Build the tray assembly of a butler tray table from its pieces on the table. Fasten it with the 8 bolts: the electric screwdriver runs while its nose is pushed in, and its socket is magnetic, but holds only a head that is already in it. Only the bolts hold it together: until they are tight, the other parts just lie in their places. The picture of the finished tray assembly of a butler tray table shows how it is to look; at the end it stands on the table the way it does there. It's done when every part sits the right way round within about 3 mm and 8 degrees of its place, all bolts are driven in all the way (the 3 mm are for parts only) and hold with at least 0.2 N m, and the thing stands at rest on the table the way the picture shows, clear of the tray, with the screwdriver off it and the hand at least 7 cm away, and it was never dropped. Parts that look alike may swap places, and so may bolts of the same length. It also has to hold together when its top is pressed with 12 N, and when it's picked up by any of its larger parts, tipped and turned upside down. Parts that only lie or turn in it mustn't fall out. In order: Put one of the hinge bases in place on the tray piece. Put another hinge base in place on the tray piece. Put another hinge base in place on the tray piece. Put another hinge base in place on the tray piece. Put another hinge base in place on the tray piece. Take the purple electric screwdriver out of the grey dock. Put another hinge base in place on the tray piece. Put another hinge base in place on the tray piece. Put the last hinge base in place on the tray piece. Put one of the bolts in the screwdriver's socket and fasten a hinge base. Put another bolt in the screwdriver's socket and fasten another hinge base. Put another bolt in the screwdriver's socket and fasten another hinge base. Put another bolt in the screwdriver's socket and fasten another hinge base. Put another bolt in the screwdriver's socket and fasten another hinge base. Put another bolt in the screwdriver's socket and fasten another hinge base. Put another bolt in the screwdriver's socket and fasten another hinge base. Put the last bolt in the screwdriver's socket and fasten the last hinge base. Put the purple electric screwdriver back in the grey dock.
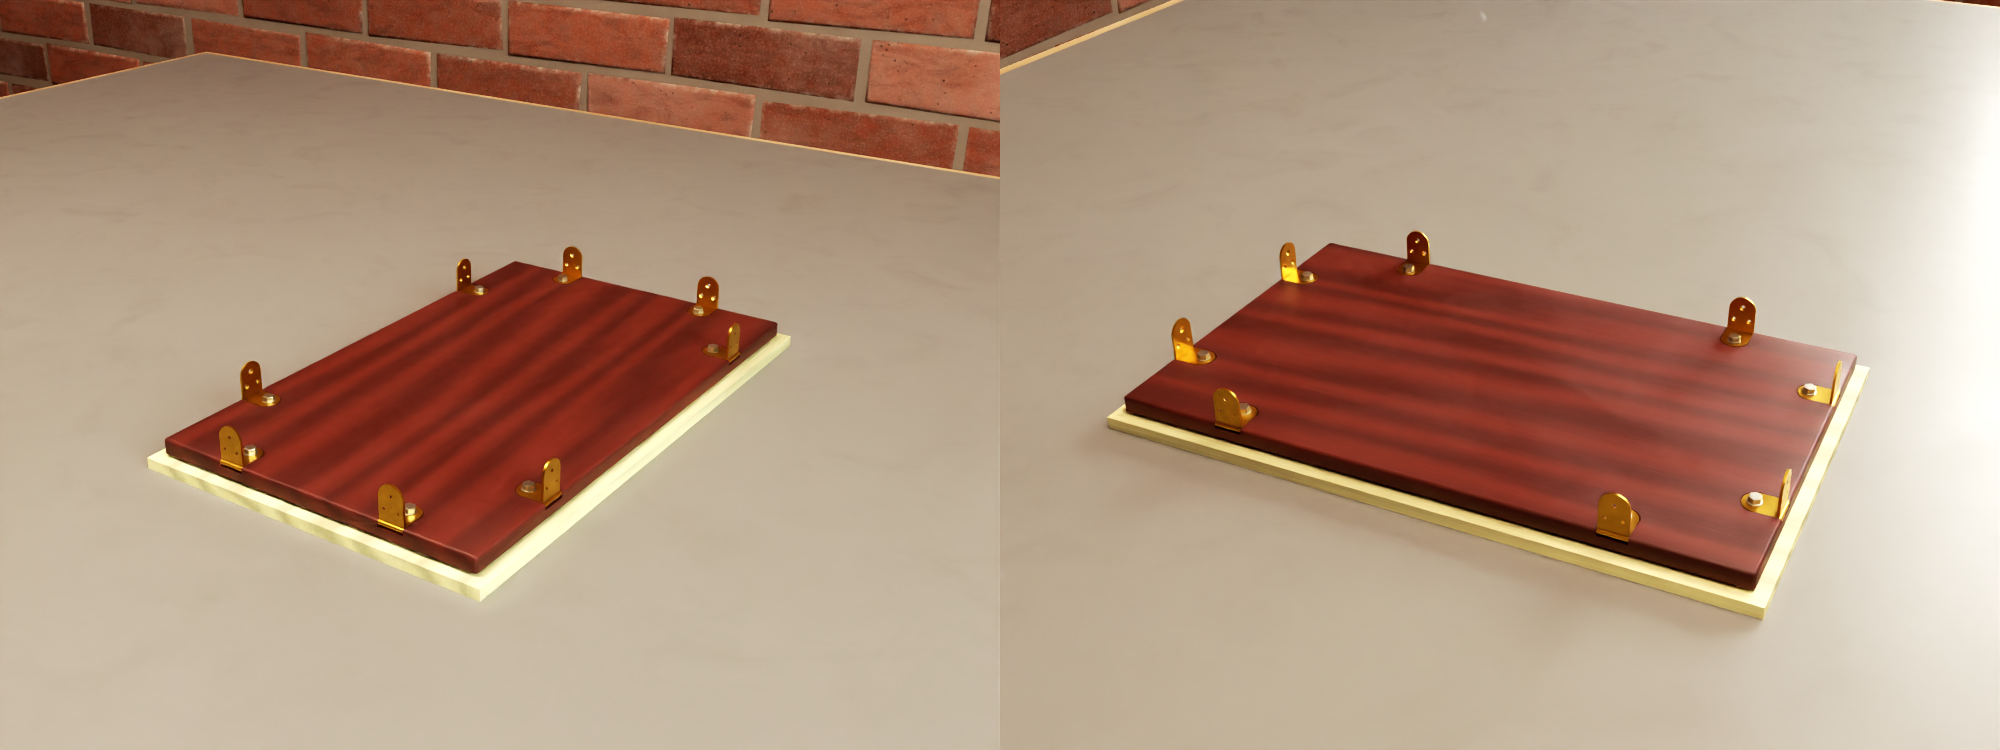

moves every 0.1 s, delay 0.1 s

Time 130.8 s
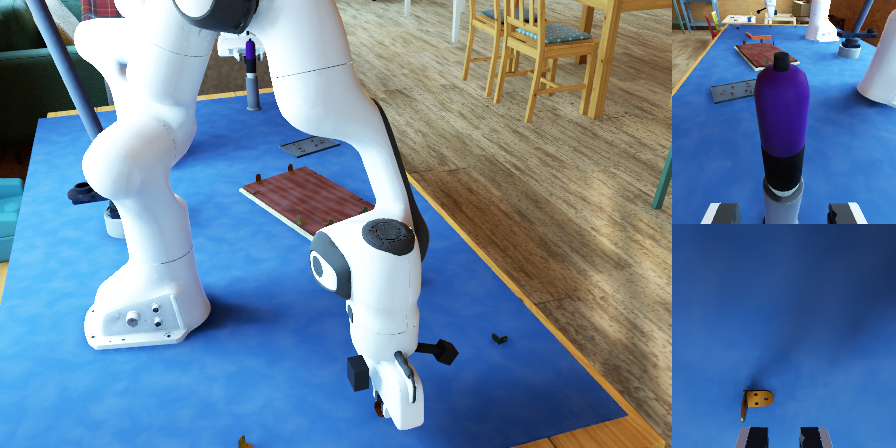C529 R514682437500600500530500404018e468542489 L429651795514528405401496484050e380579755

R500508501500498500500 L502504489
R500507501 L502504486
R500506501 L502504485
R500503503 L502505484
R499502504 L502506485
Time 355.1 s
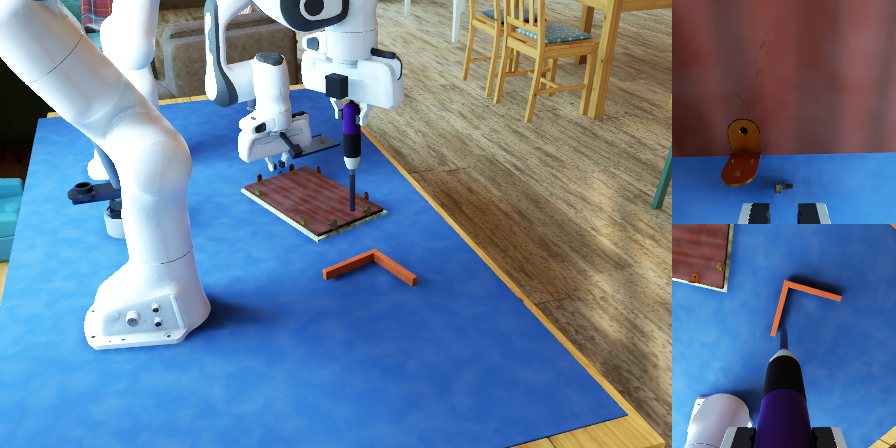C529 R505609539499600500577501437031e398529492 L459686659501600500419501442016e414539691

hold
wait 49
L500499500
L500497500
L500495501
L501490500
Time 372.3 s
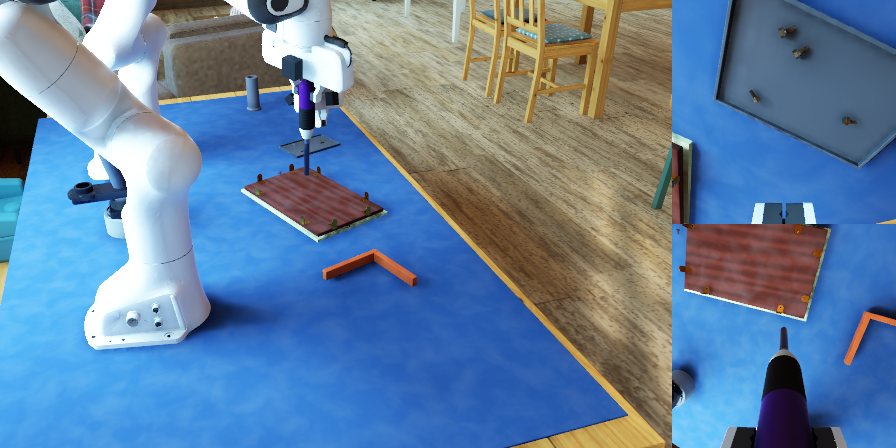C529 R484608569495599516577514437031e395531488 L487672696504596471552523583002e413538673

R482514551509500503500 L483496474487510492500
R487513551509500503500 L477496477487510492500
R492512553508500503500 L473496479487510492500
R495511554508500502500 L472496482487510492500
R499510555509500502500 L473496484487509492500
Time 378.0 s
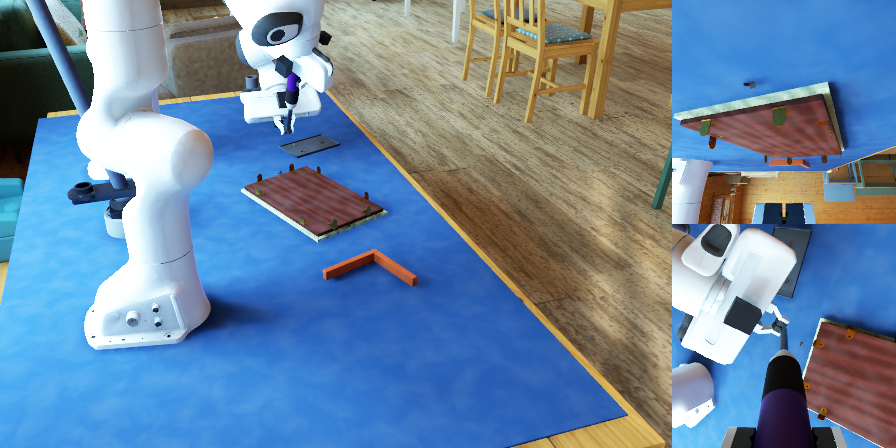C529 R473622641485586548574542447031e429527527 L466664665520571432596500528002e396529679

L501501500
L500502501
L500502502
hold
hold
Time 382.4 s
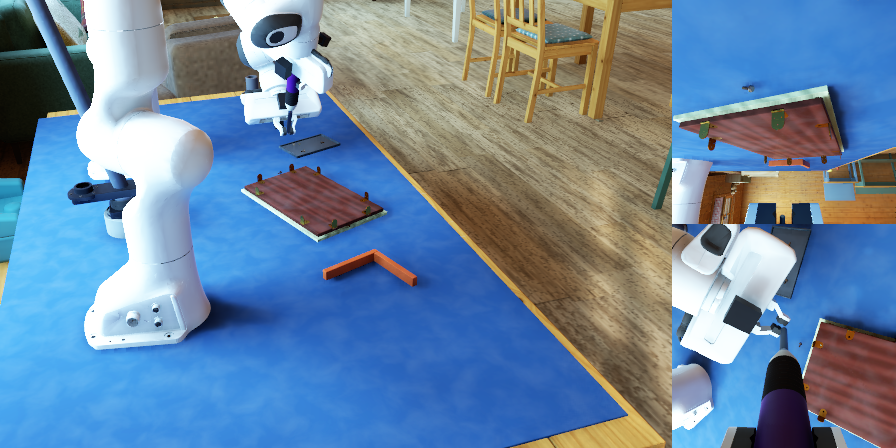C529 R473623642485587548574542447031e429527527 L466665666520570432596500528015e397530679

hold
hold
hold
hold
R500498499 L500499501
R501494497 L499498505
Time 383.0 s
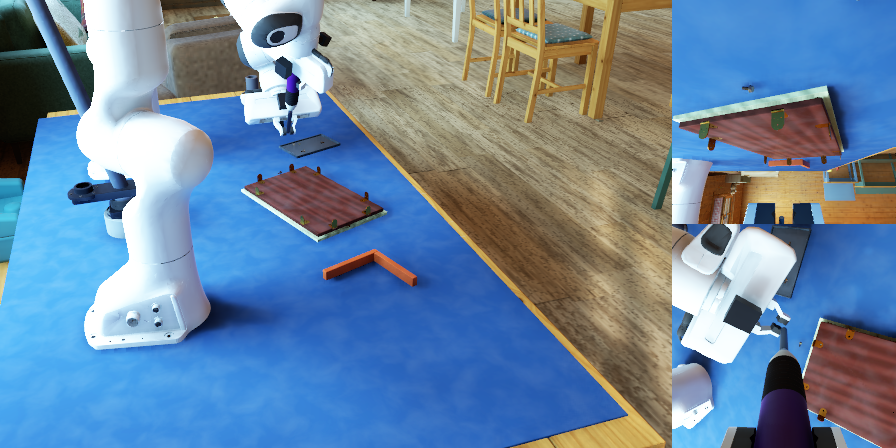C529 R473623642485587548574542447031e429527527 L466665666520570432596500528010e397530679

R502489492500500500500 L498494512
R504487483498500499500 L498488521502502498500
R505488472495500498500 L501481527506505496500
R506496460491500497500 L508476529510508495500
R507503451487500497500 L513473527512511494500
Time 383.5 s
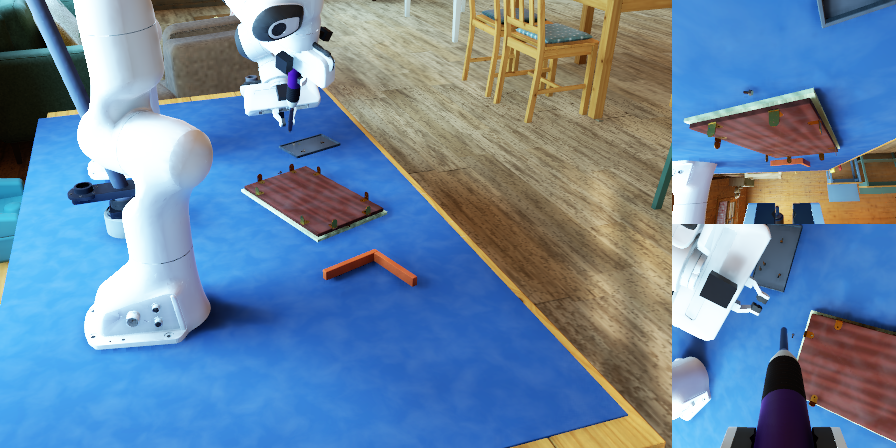C529 R474618634487589544574539445031e426526521 L466660674520572434597496525010e391528682

R507508448485500497500 L516472525514513494500
R506508448485500496500 L517471524514513494500
R505510447485500496500 L518471524513513494500
R506511447485500496500 L518473525513513495500
R507514449486500496500 L520475527513514496500
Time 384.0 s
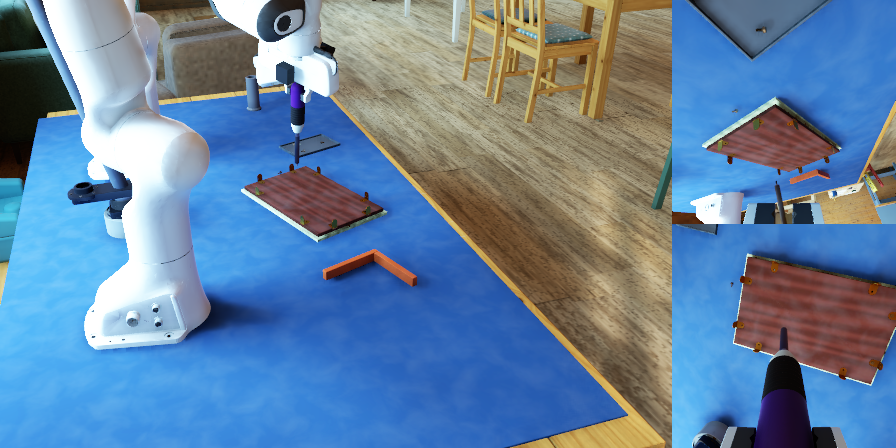C529 R477622607493598520576518438031e417524509 L474645688515584448598482499010e381526686

R507516455487500496500 L521481528513514496500
R506519466490500497500 L521497528512514496500
R503521478493500499500 L519513526512514497500
R501520488 L514526519512515498500
R499516496 L510533513512515498500
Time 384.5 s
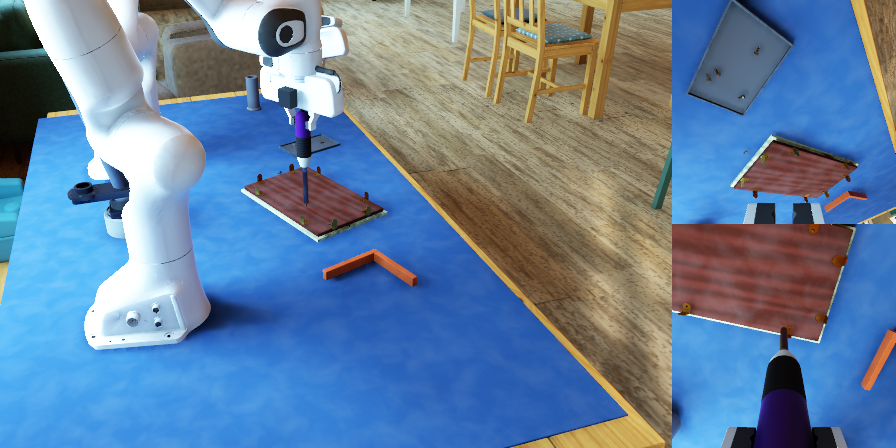C529 R480631587499600500577501436031e413525505 L485640702510593466593479469010e387527685

R499509499 L508539508512515499500
R500503500 L507540506512515499500e535513489
L504542503512515500500
L502543503511515500500
L502544502511515501500
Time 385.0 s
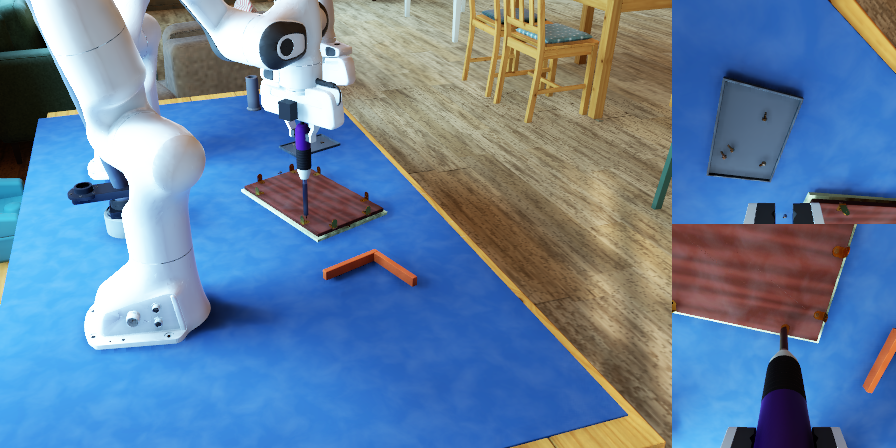C529 R480636585499600500577501436031e415524507 L489659707504599484579487439010e405533681

L501542502510513501500
L499538501508511501500
L497533501505508501500
L497526500503504500500
L498519501
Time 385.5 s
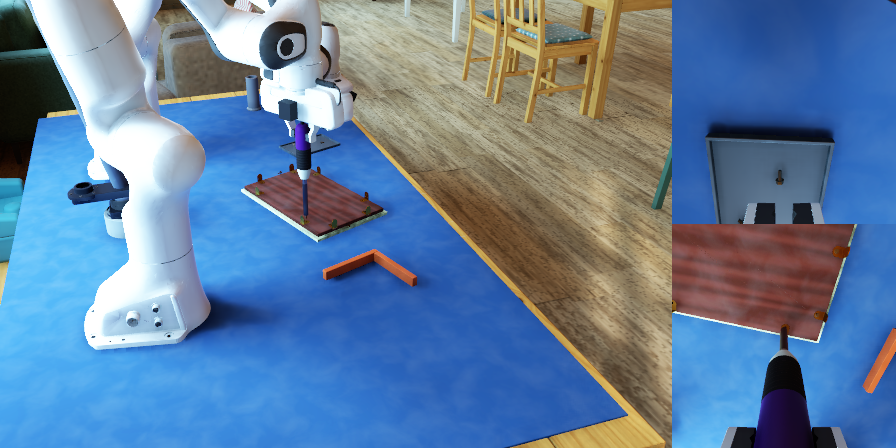C529 R480636585499600500577501436031e415524507 L490680708500600499562499422010e420543677

L499511501
L500505500
L500501499
hold
hold
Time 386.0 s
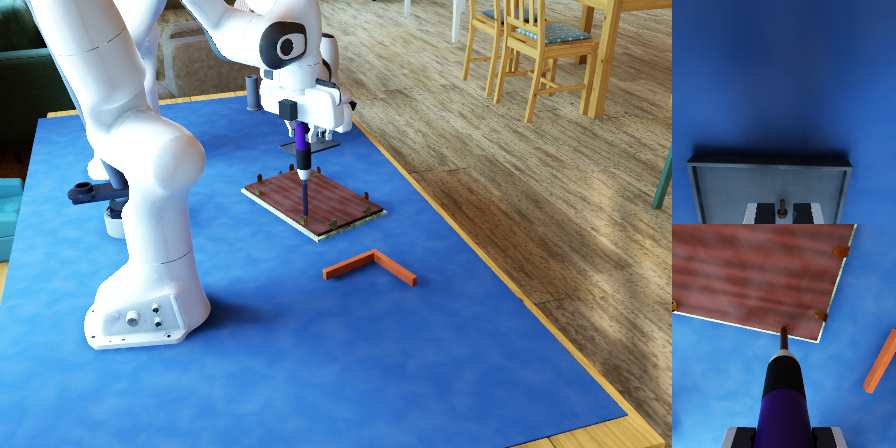C529 R480636585499600500577501436031e415524507 L490685708501600500562500421010e424547677

hold
hold
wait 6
R500500500 L500501500
R500501499 L500502500
R501502498 L500504500
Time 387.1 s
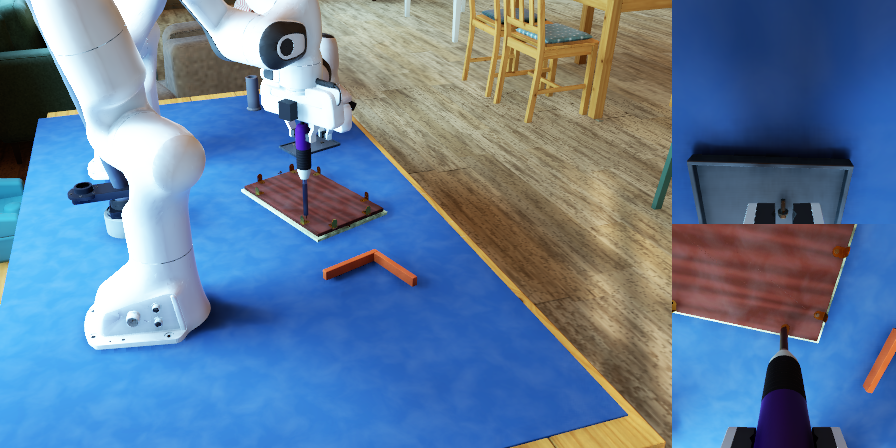C529 R480636585499600500577501436031e415524507 L489685708501600500562500421010e424547677

R501502499 L500505501
R501502499 L499506501
R500502500 L500504500
R500501500 L500503499
R500500499 L500502500
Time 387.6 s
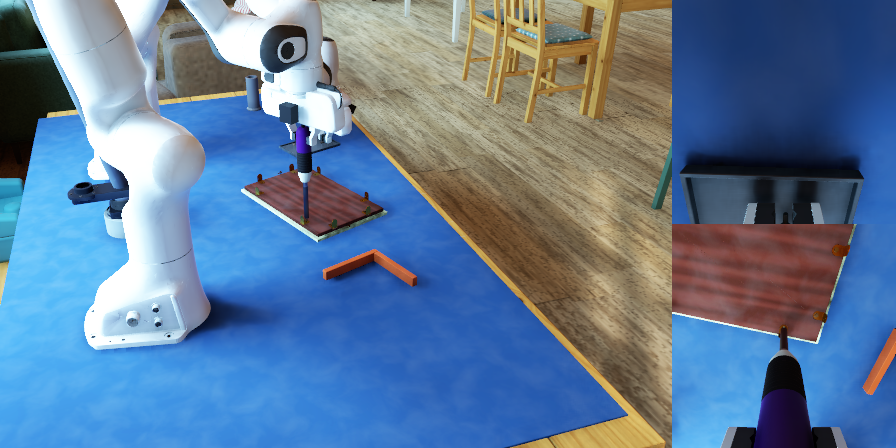C529 R481637585499600500577501436031e416524508 L489688709500600500562500421010e425548678

R501500499
R501501500
R500502500
L500501500
hold
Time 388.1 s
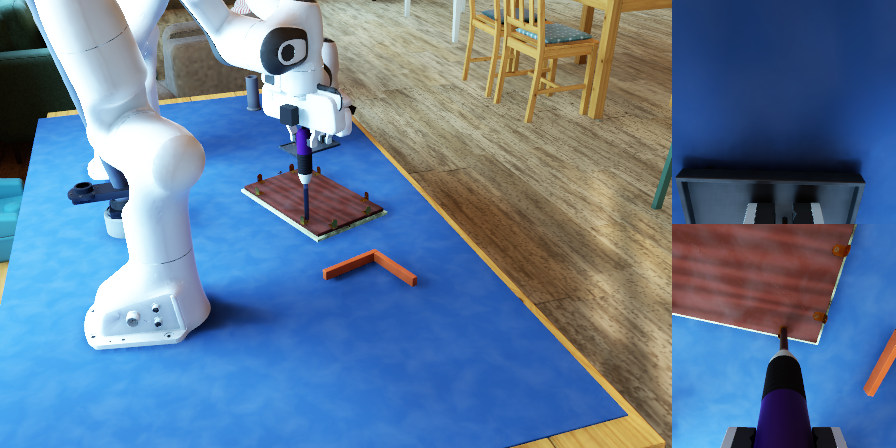C529 R481638585499600500577501436031e416524508 L489688709501600500562500421010e426548678

L500500500
L500500500500500500490
L500500500
hold
hold
hold
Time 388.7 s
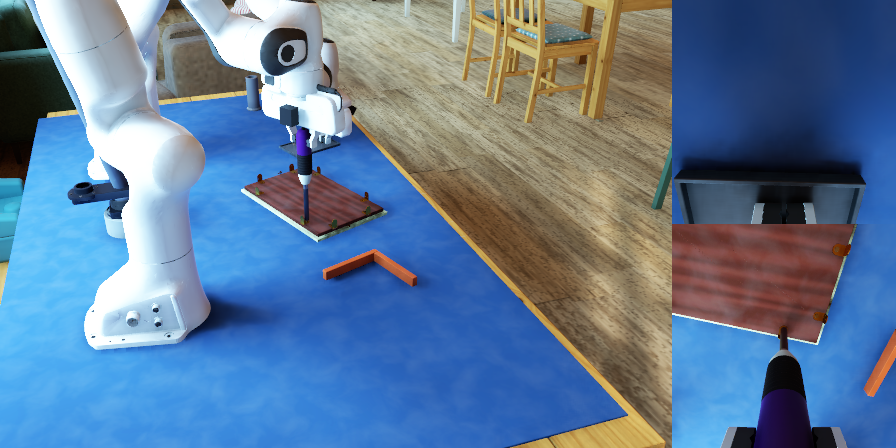C529 R481639585499600500577501436031e416524508 L489689709501600500562500421002e426549678

hold
hold
hold
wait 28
R500499501
R501500501
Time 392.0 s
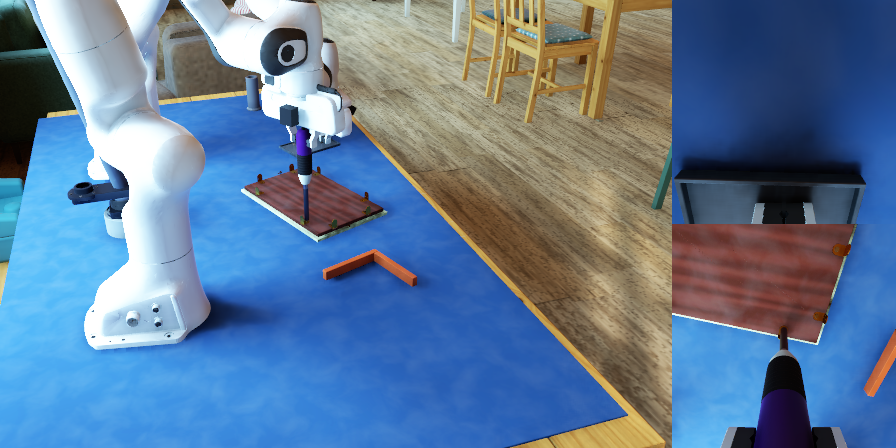C529 R481639585499600500577501436031e416524508 L489689709501600500562500421002e426549678

hold
R500500500
hold
hold
R500500499
hold
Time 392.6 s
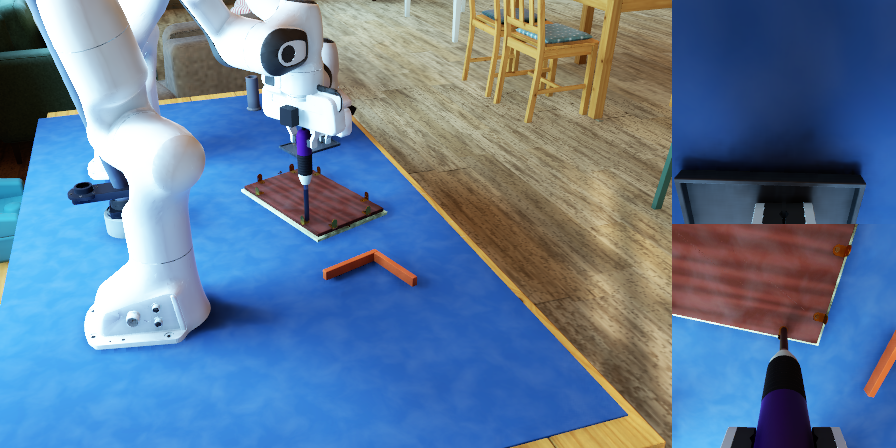C529 R481639585499600500577501436031e417524509 L489689709501600500562500421002e426549678

hold
hold
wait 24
R500500500 L500499500
R500502500 L500497500
R501504500 L500493499
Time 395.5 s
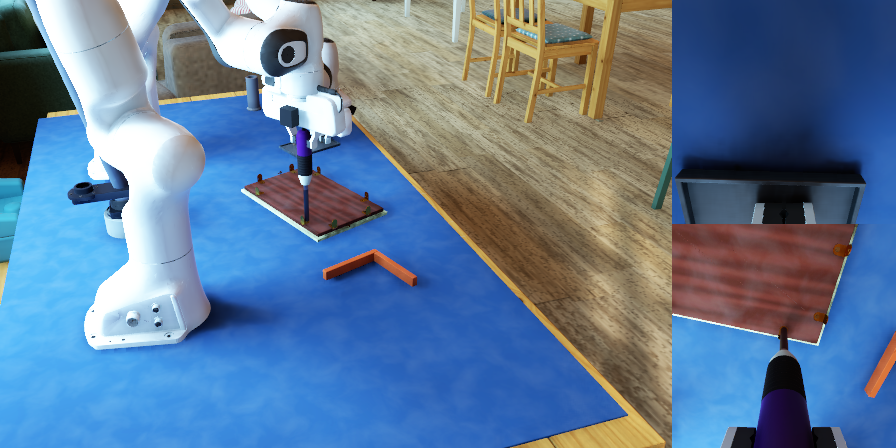C529 R481639585499600500577501436031e417524509 L489688709501600500562500421002e426549678

R500505500 L500486498500499500500
R500504500 L500480497498497500500
R500504500 L501476495495492500500
R500505499 L501477491493487500500
R499505499 L501481486492485500500
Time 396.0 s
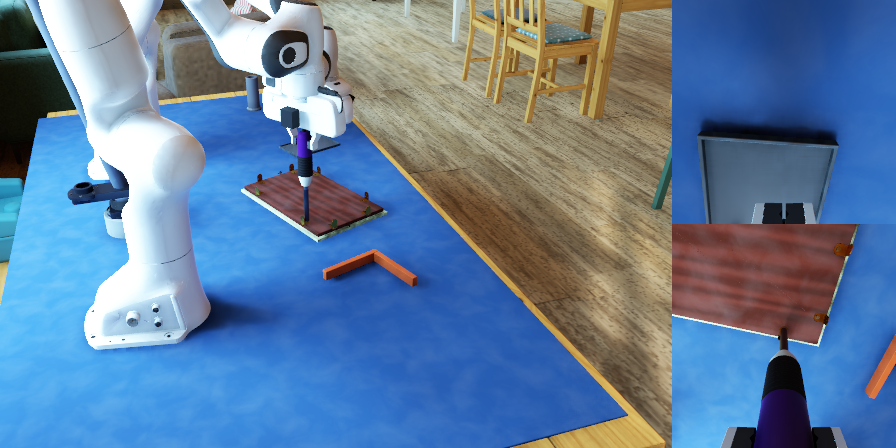C529 R481640585498600499577501436031e418524509 L489680707501600497566497425002e420543678

R499505500 L501486484491484500500
L501490482490484501500
L501492481490485502500
R499505499 L502494481491485502500
L502496480491484502500
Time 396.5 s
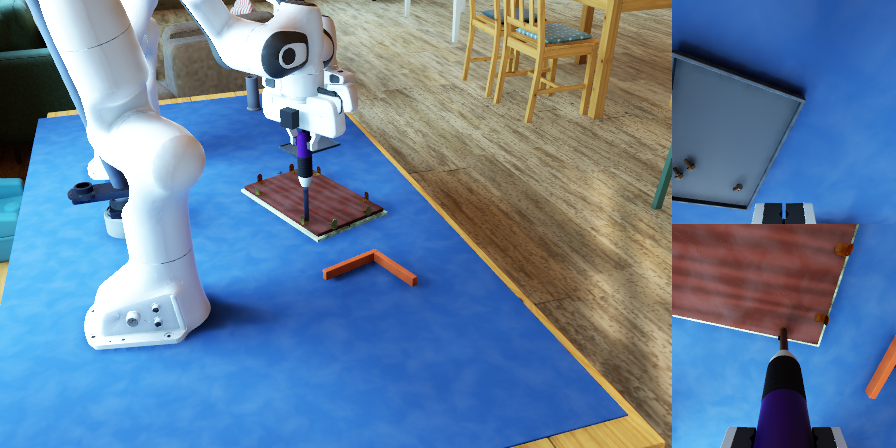C529 R481640585498600499577501436031e418524510 L490673698503598480587487452002e414539679

L500497478490484502500
R500505499 L497498478490485503500
L495498480490486504500
R499505500 L493497481490486504500
R499505500 L491497483490485504500
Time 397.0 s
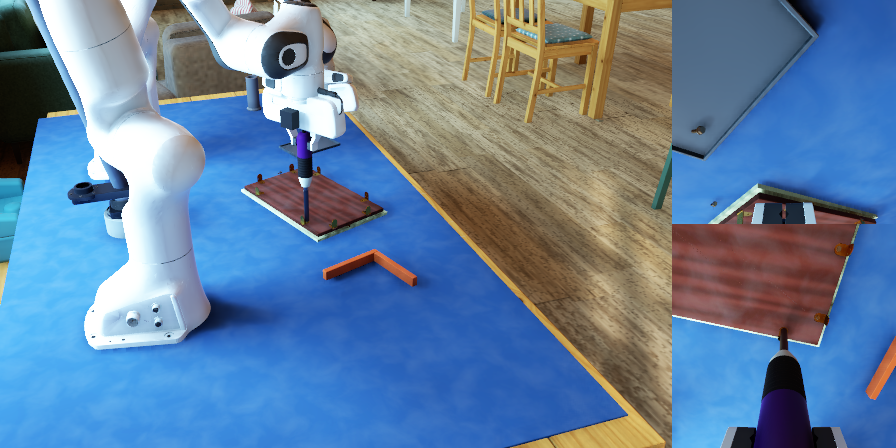C529 R481640585498600500577501436031e418524510 L488671686506593464597487482002e412537679

L487498485490486505500
R499505499 L484498488490486506500
L482496489489486506500
L481497490489486506500
L481499492489487507500
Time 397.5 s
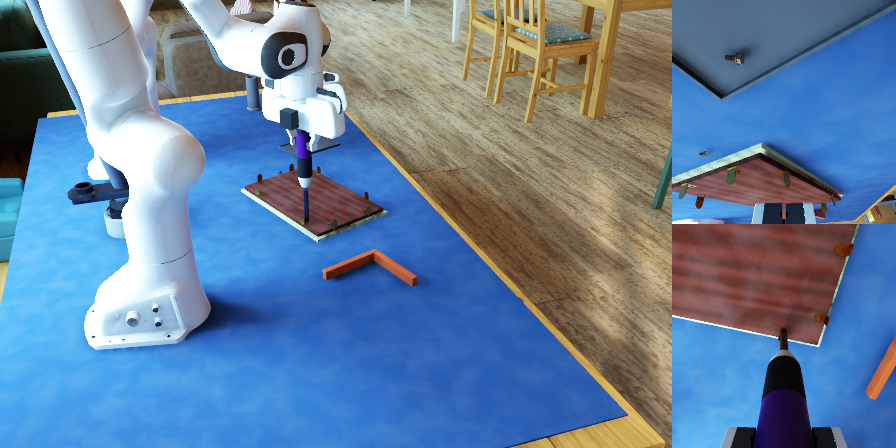C529 R481641585499600499577500436031e418524510 L480669679509586449599496511002e408535680

R500505500 L482499493489488508500
L482498494489488508500
L482498493490488508500
R500506499 L482498493490488508500
L482499491489489509500
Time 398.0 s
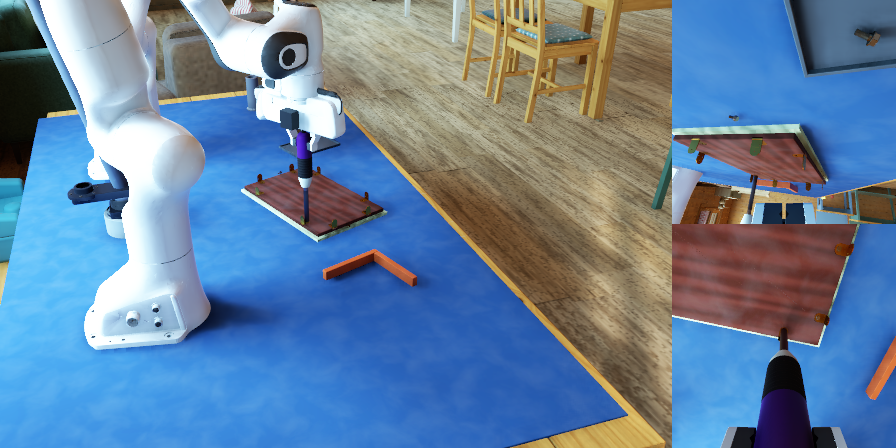C529 R481641585499600499577501436031e418524510 L471669675511576436593515534002e404533682

L483498488490490508500
L487498486493493506500
L492498486496496504500
R500506499 L497499487
L500499490
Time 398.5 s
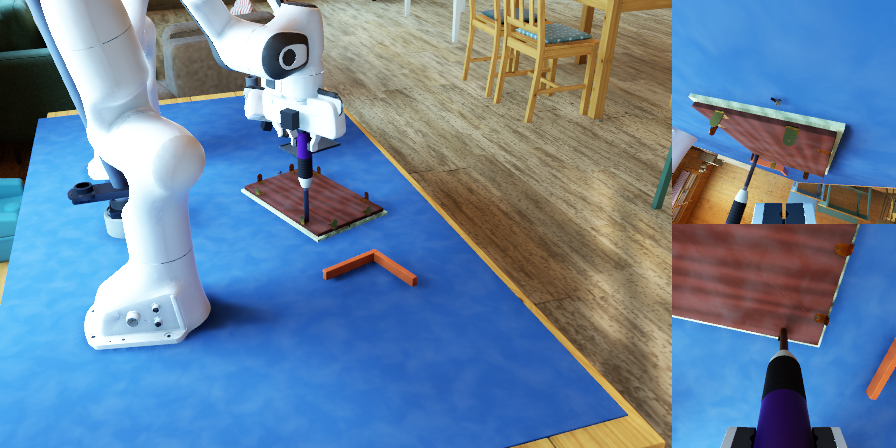C529 R481641585498600499577501436031e418524510 L464668669513569429585530544002e401531682

R499507499 L501499495
L501499498
hold
hold
hold
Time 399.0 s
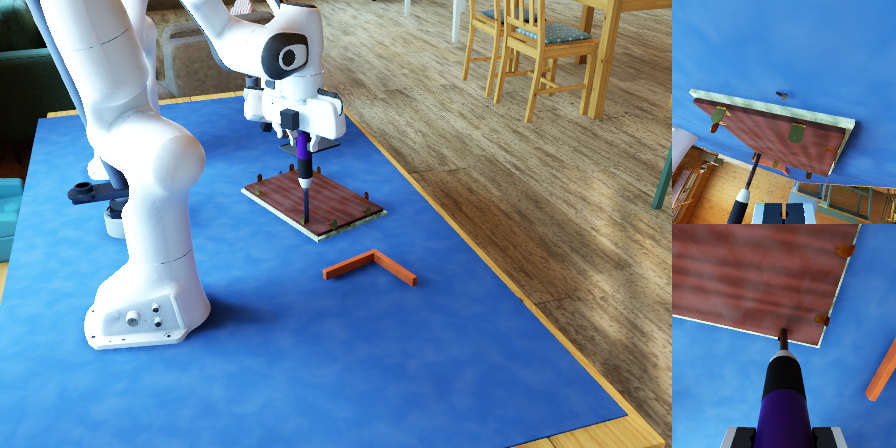C529 R481641585499600499577501437031e418524510 L464667666512569428585530543002e400531681

hold
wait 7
R501504499
R502500498501500502500
R507498497501500504500
R511499497501500507500
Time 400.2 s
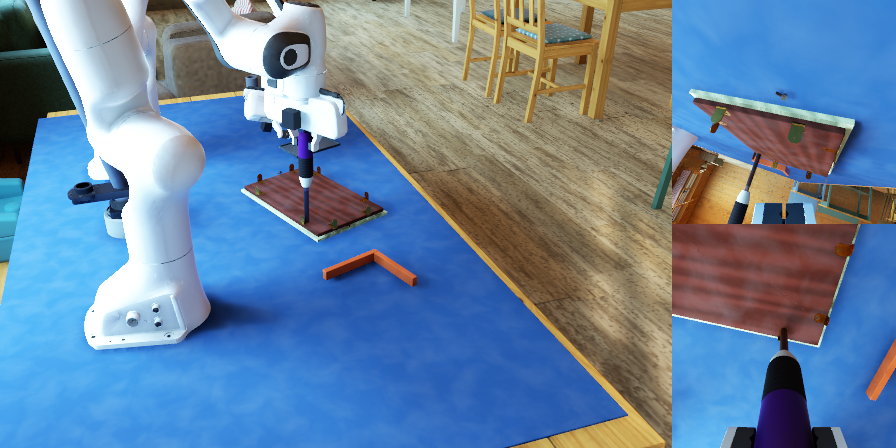C529 R482640585496600500577503436031e418524510 L464667666512569428585530543002e400531681

R518502496502501511500
R524503494503501513500
R527505494503501515500
R529506494503501516500
R527506496503500514500
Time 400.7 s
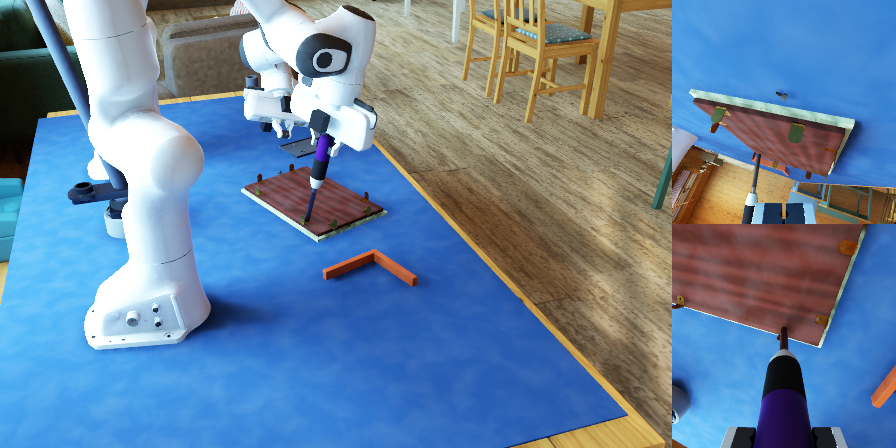C529 R493641582472596506573525437031e429525515 L464667666512569429585530544002e400531682

R524507496503500512500
R518507498502500510500
R514507497502501509500
R509503498501501506500
R506498498501500504500
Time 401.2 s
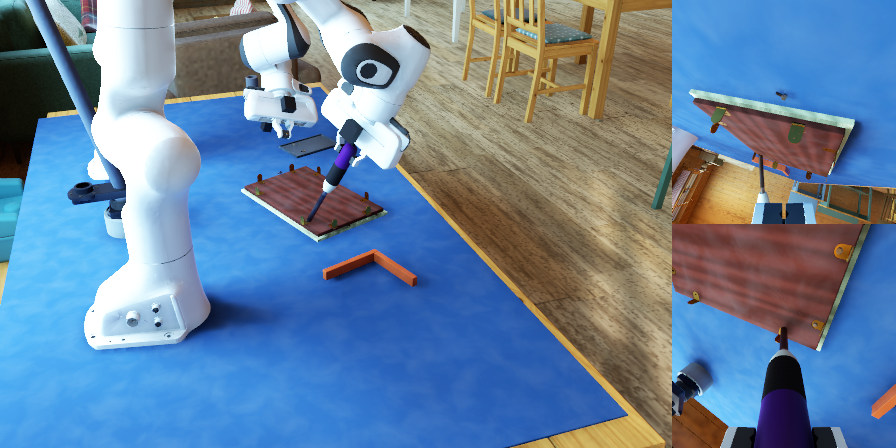C529 R503645580452587510566544438031e444530524 L464668666512569429585530543002e400531681

R504493499
R504490499
R502484505501501499500
R498478513502501498500
R490476525504501496500
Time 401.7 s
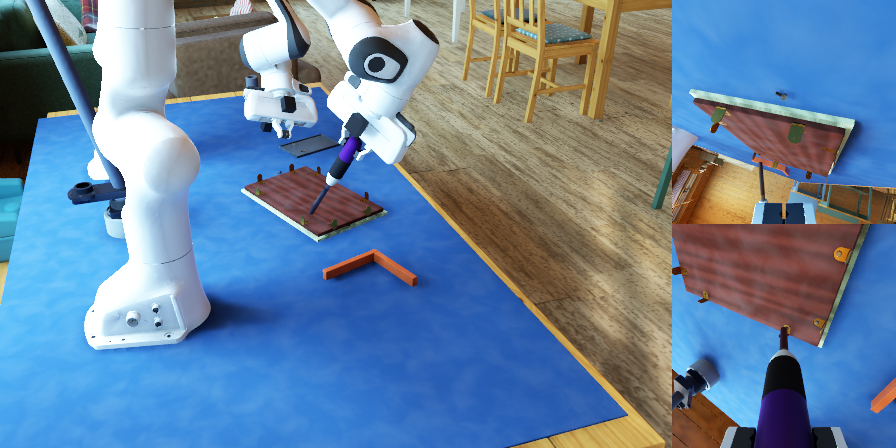C529 R505640581451586512565545439031e444530523 L464668666512569428585530543002e400531682

R482480536507502494500
R476484543508502492500
R473486545509502492500
R472486545509503492500
R474486546509503492500
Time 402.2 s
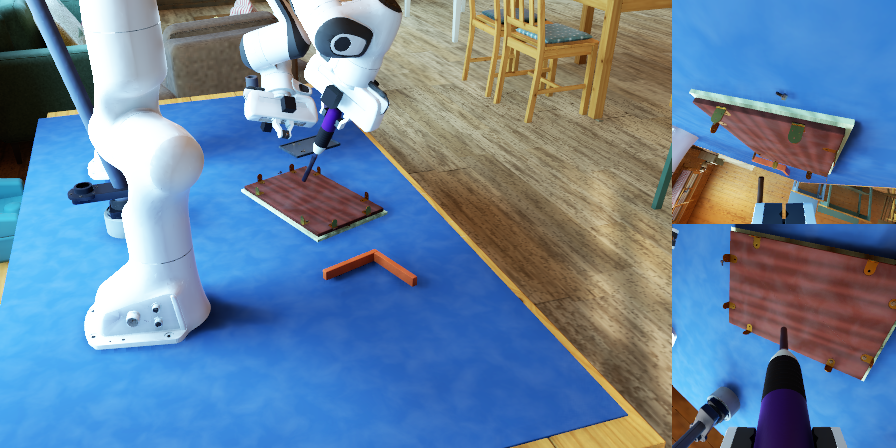C529 R494631602463590525568544442031e435527520 L464668666512569428585530543002e400531681

R475485546509503492500
R475486546510502492500
R476488545510502492500
R476490544509503492500
R479492540507502494500
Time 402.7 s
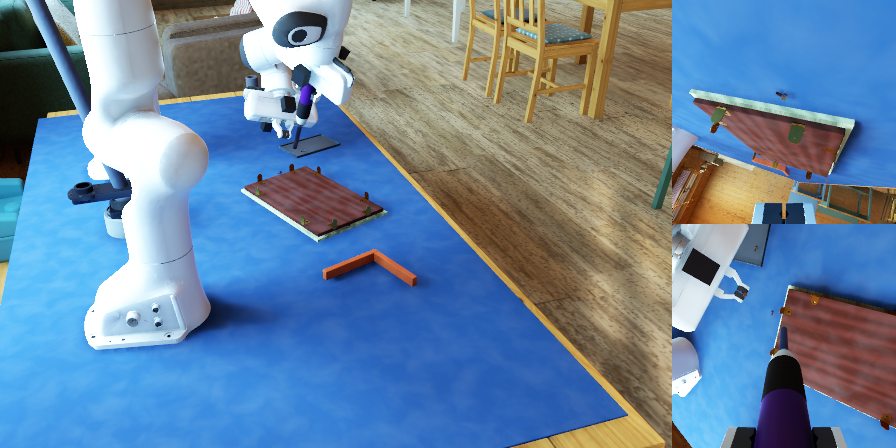C529 R482624624477589539572543445031e429526521 L464668666512569428585530543002e400531682

R481495535506501496500
R488498527504501497500
R492499520
R497500511
R499499505
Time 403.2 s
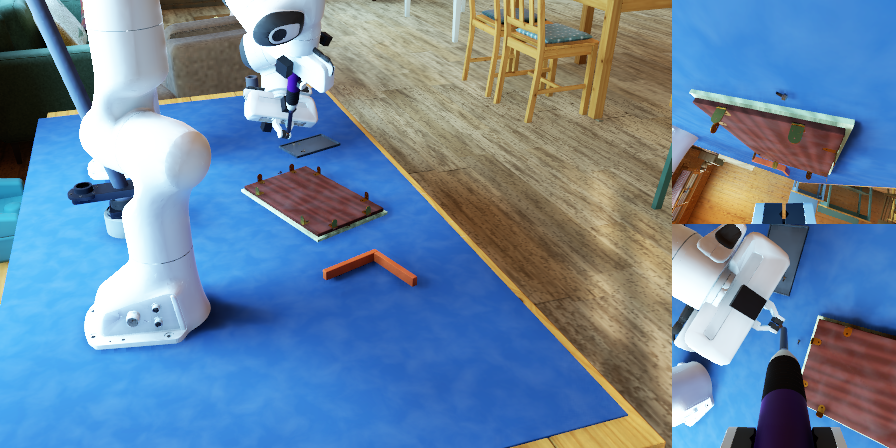C529 R473622642485587547573542446031e429527527 L464668666512569428585530543002e400531681

R500500501
hold
hold
R500499500
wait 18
L501499500
L502497500
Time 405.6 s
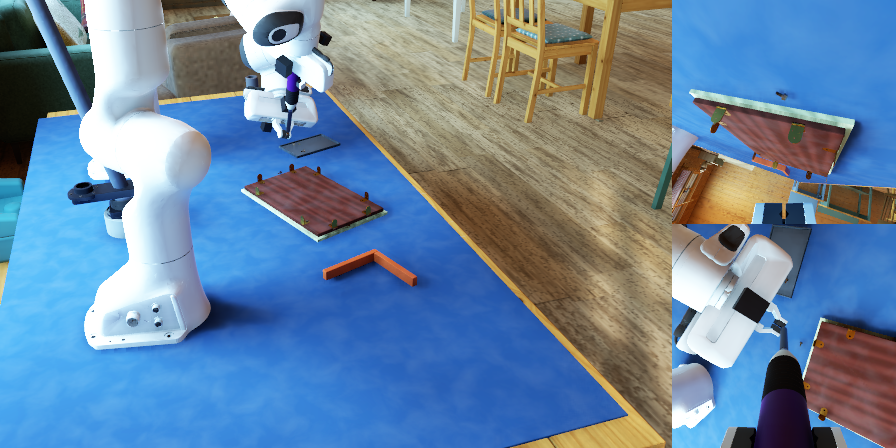C529 R473623642485587547574542447031e430527528 L464668666512569428585530543002e400531682

L502495500
L501495499
L501497499
L501498499
L500498499
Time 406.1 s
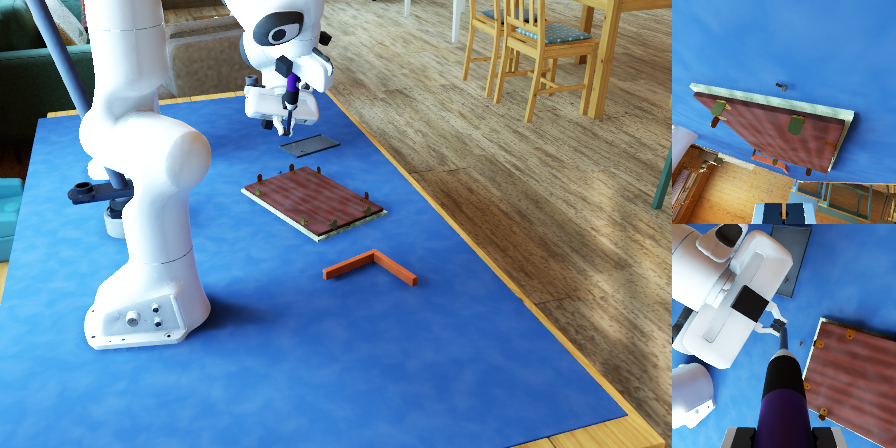C529 R473623642485587547574542447031e430528528 L465666666512569429585530544002e399531682

L499499498500501499500
L499500499500502497500
L500500500502503494500
L501499501503505491500
R501499500501501499500 L502499500504507488500
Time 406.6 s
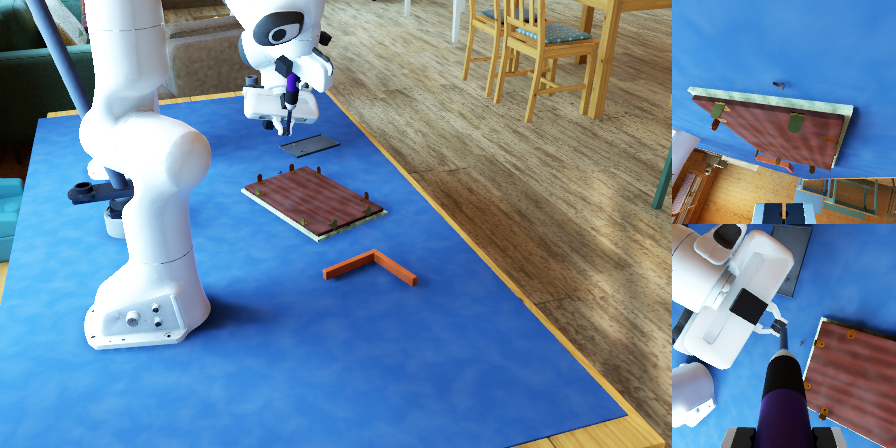C529 R473622642484587547573542447031e430528528 L465665666514569429588523541002e398530681

L502499500504508487500
L503499500503508487500
L503498500503507489500
L502497499
L501496497500501498500
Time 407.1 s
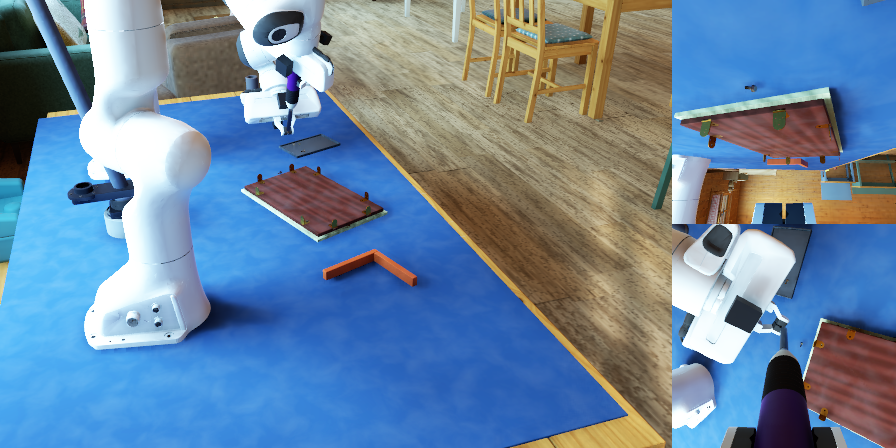C529 R473622642484587547573542447031e429527527 L466665666520570431596501529002e397530681

L501496497
R499502501 L500496498
hold
hold
L501500499
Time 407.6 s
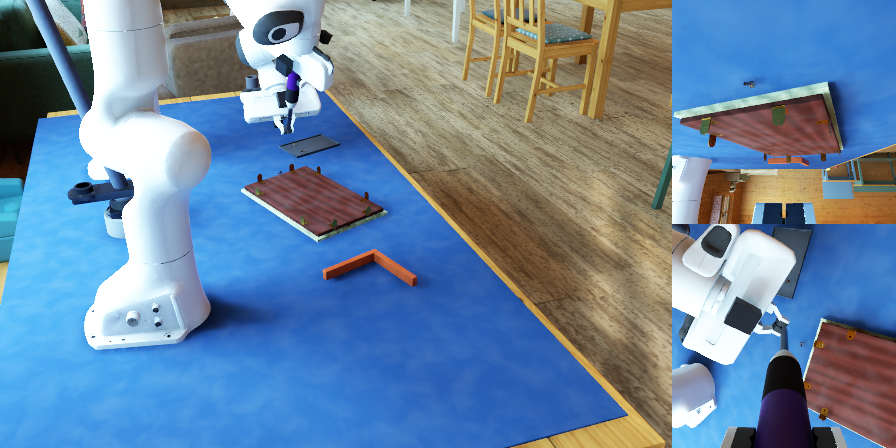C529 R473622642485587548573542447031e429527527 L466664666520570431596500529002e396529681

L501501501
R499502501500500500500 L500502501
L499502501
hold
hold
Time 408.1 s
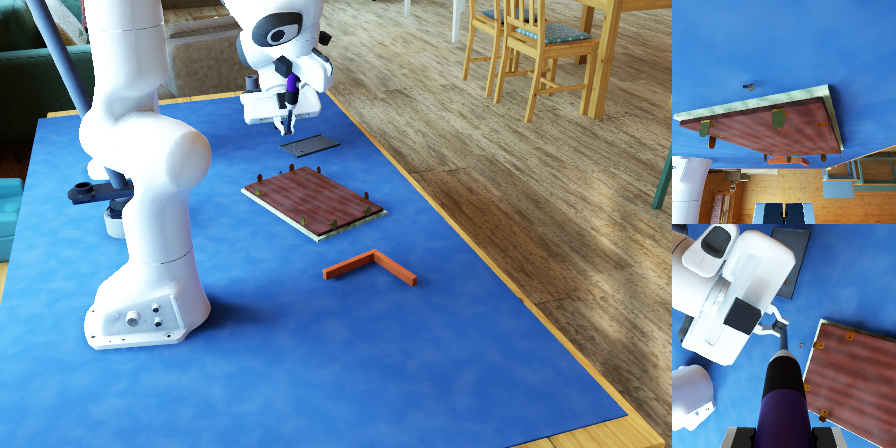C529 R473623642485587548573542446031e429527528 L466665666520569431596500529001e397530681

hold
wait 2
L499501501500499502500
L498503501499497505500
L498504502497494510500
L498505502496492513500
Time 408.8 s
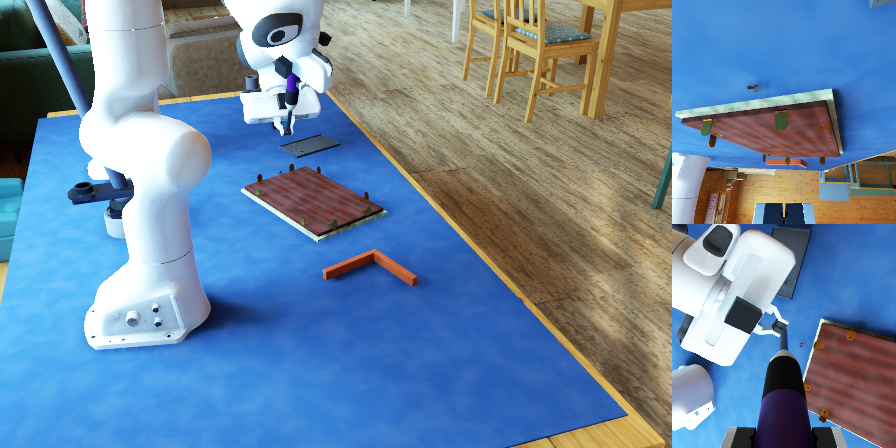C529 R473623642485587547573542447031e430528528 L466665666519570431595506532001e397530681

L498504501496491515500
L499503500496491515500
L499502501497494511500
L498501501498497505500
L499500501
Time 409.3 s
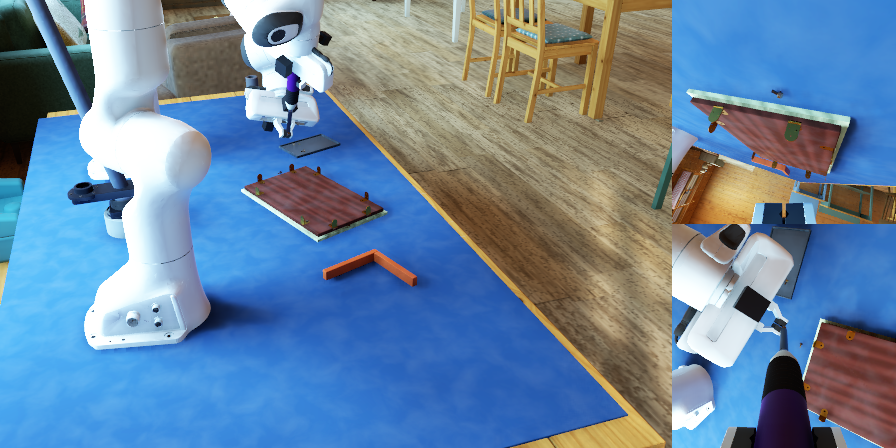C529 R473623642485587547573542446031e430527528 L465667667512569429585530543002e400531682

hold
hold
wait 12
L500498499
L500496498
L501495497
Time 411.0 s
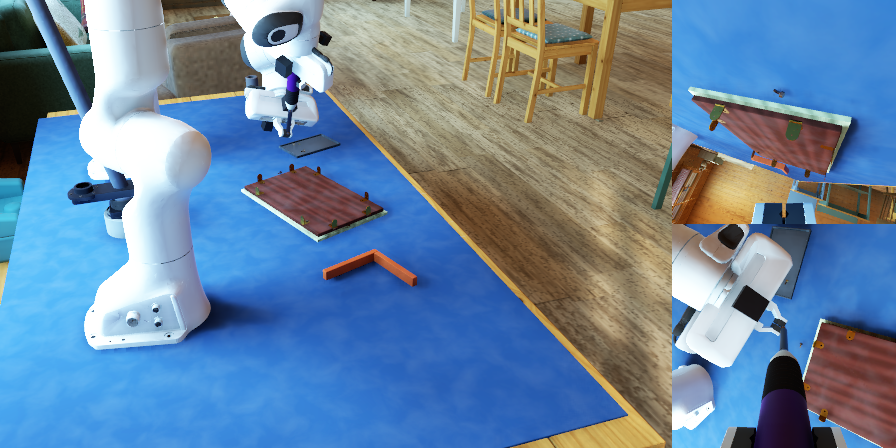C529 R473623642485587547573542446031e430527528 L465667667513568428585530544002e400531682

L501495498500501499500
L500496499
L500497499
hold
L500499498501501499500
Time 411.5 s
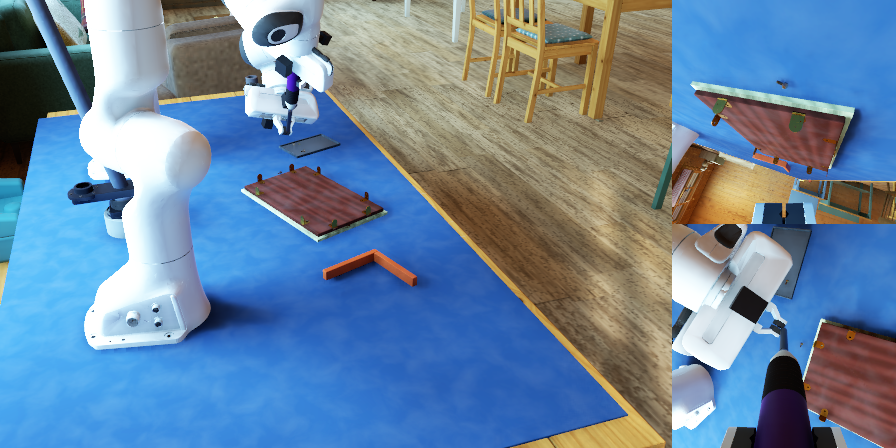C529 R473622642485587547573542447031e429527528 L465665666513569428585530543002e398530682

L500499499502503495500
L500499499503505492500
R500500500500500500500 L501500500504506490500
L502499500504507488500
L503499501504508487500
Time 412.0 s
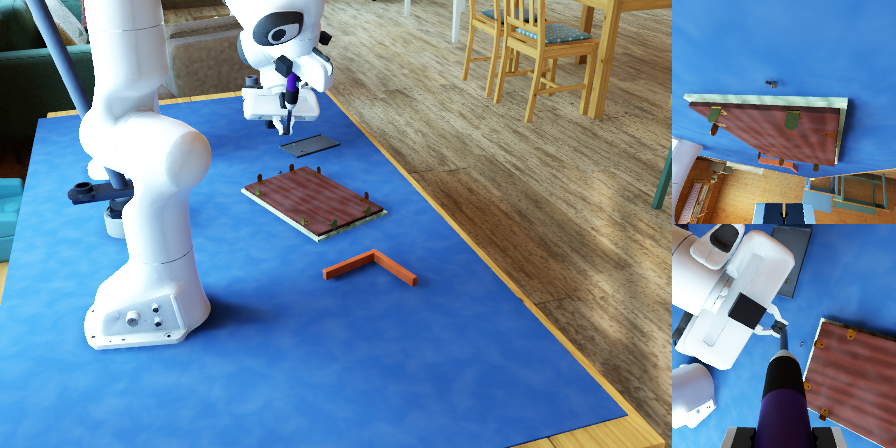C529 R473622642484587547573542447031e430527528 L465665666516570431592516537001e397530681

R500500500 L503499501504508488500
L502498500503505492500
L502497499
L501496498
L501496498
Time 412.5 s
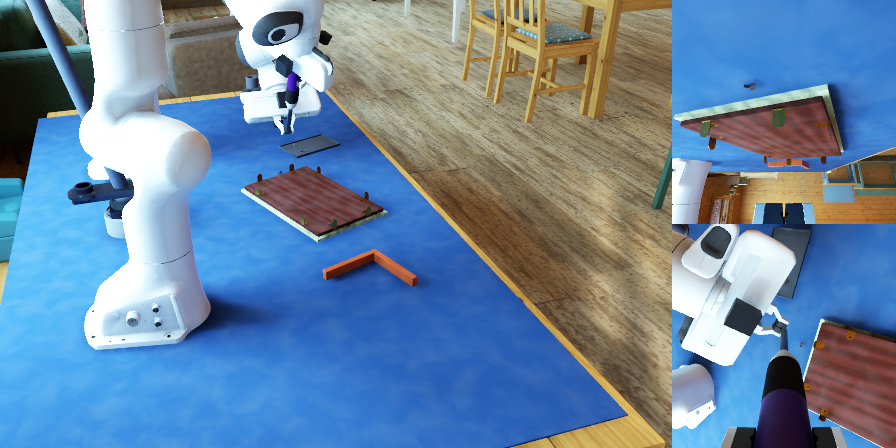C529 R473622642485587548573542447031e429527527 L466664666520571433596500529001e396529681

hold
hold
L500499500
L500501500
L500502501
L500502501
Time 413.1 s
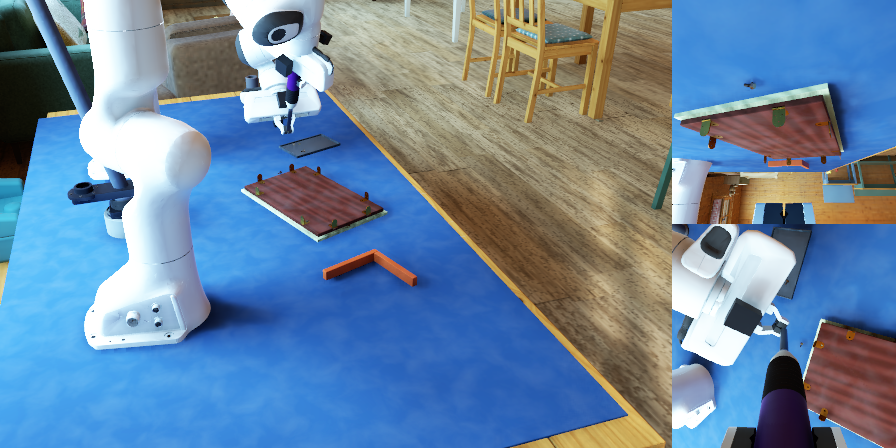C529 R473622642485587548573542447031e429527527 L466664666520571433596500529001e395529681

hold
hold
hold
hold
hold
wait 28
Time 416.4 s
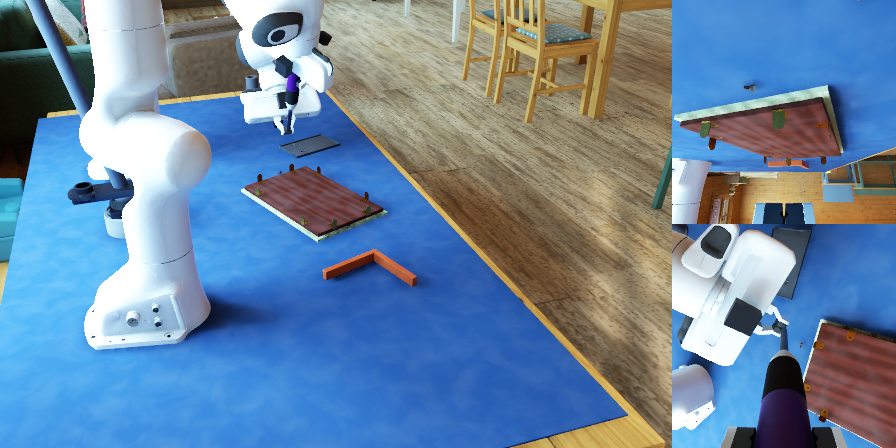C529 R473623642485587548573542447031e430527528 L466665666520571432596500529001e396529681

hold
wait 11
L500501500500500499514
L500501500500500499508
hold
hold
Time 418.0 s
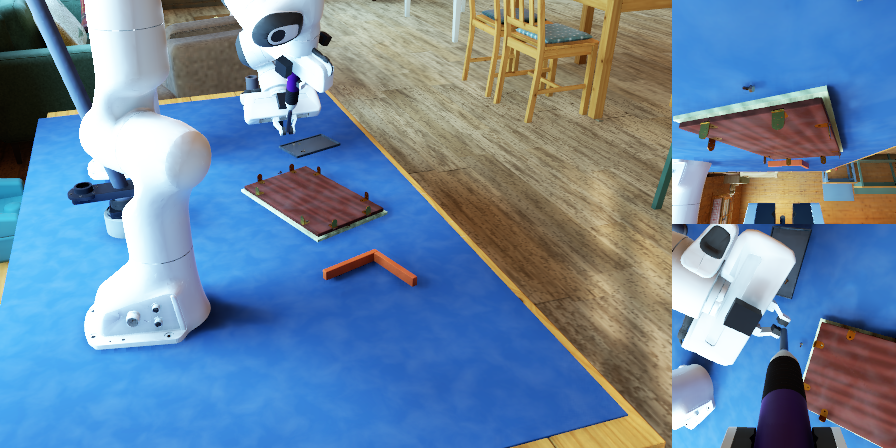C529 R473623642485587547573542447031e430527528 L466665666521571432596499529010e396530681

hold
hold
R500498500 L500499501
R501494497 L499498504
R504490494500500500500 L499495509501500500509
R513487491498500499500 L501487515502502499500
